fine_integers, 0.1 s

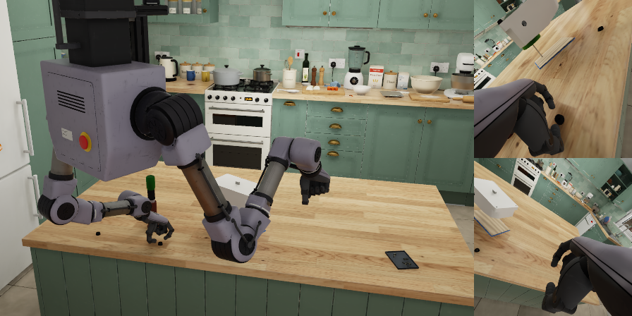R 500 -300 313, 0 0 -100, 97 26 0, 17, tips 15 24 108, 23 69 110, 5 44 74, -11 40 66, -27 37 59. L 351 264 12, 0 -1 -100, -100 9 0, 17, tips 15 -24 109, 23 -68 110, 5 -44 74, -11 -40 66, -27 -37 59. Base. Camera -597 -984 901, 70 63 -33, 67 -74 1
50025,-30029,31266,19122,24890,-1,1710,1542,2406,10850,2285,6851,10985,500,4381,7439,-1130,3993,6574,-2697,3724,5947,35129,26411,1151,21163,-23173,73,1672,1527,-2424,10860,2283,-6828,10973,500,-4363,7399,-1131,-4015,6595,-2700,-3738,5913,0,0,0

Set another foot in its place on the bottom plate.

50023,-30023,31262,19117,24893,-1,1702,1539,2354,10849,2307,6776,10984,500,4385,7377,-1135,4002,6542,-2723,3716,5888,35043,26205,551,21147,-23177,70,1683,1533,-2405,10861,2269,-6753,11001,500,-4366,7379,-1137,-4026,6564,-2725,-3731,5922,1,0,0
